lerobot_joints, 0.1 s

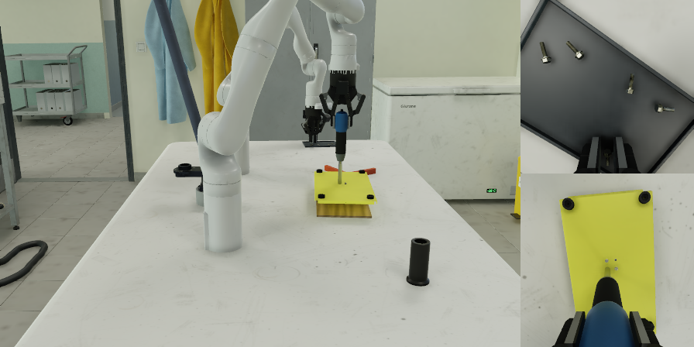R joints 30 26 -22 86 10 70 26, 389 -2 1012, 0 0 -100, 99 -17 0, 37. L joints -56 51 -2 82 2 47 106, 378 789 788, 0 0 -100, -79 -61 0, 11. Camera 166 -1569 1303, -1 96 -28, 100 1 -1
{"right_j1.pos": 30.0, "right_j2.pos": 25.8, "right_j3.pos": -22.4, "right_j4.pos": 85.9, "right_j5.pos": 10.2, "right_j6.pos": 70.3, "right_j7.pos": 26.3, "right_grip.pos": 43, "left_j1.pos": -56.4, "left_j2.pos": 51.1, "left_j3.pos": -1.8, "left_j4.pos": 81.6, "left_j5.pos": 1.9, "left_j6.pos": 47.2, "left_j7.pos": 106.2, "left_grip.pos": 13}

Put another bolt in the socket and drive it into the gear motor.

{"right_j1.pos": 30.0, "right_j2.pos": 26.0, "right_j3.pos": -22.3, "right_j4.pos": 86.8, "right_j5.pos": 10.3, "right_j6.pos": 69.3, "right_j7.pos": 26.2, "right_grip.pos": 0, "left_j1.pos": -56.5, "left_j2.pos": 51.1, "left_j3.pos": -1.8, "left_j4.pos": 81.6, "left_j5.pos": 1.9, "left_j6.pos": 47.2, "left_j7.pos": 106.3, "left_grip.pos": 7}
